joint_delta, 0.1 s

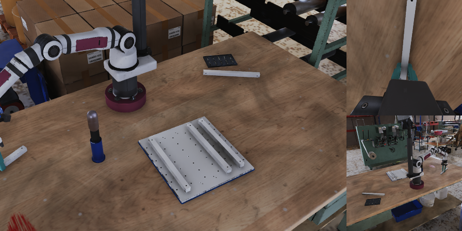R joints 79 69 49 -20 72 -32, 101 -542 16, 0 0 -100, -92 -39 0, 17. Camera 1101 -553 968, -61 45 -65, 57 82 3

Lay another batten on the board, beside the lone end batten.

R499498501499503500483
